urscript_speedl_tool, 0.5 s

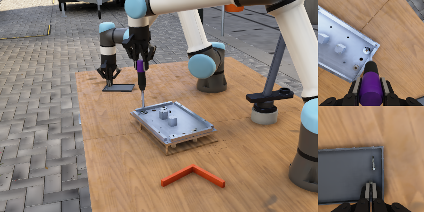R -274 604 1828, -4 100 1, -99 -4 16, 2. L -82 395 1397, 1 100 2, -85 0 52, 31. Camera 1393, -1 38 93, 100 4 0

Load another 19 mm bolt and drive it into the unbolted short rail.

speedl(in_tool([0.038, -0.052, -0.053, 0.16, 0.09, -0.15]), a=5) # right
rq_move(255) # right
speedl(in_tool([0.000, 0.000, 0.003, 0.00, 0.00, 0.00]), a=5) # left
rq_move(255) # left
